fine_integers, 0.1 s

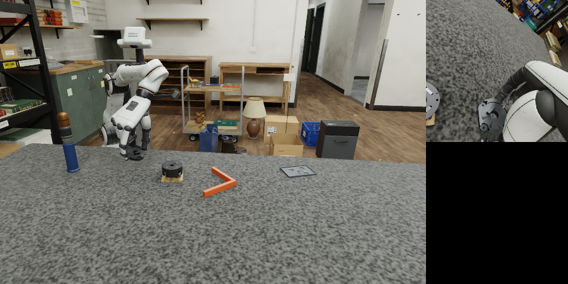R 581 350 91, -10 -7 -99, 90 -42 -6, 43, tips 20 23 177, 22 112 178, 9 64 89, -15 61 79, -31 59 72. Base. Camera 1464 726 487, -93 -10 -36, -11 99 1
58145,34956,9081,26330,16819,-1891,4341,2027,2304,17661,2183,11173,17811,911,6377,8925,-1473,6117,7918,-3147,5932,7174,0,0,0

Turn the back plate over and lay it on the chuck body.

58809,36660,10548,25127,18931,-1491,2875,2220,4548,17284,2363,8983,17508,913,6387,8927,-1491,6080,7942,-3103,5927,7171,4,-22,0
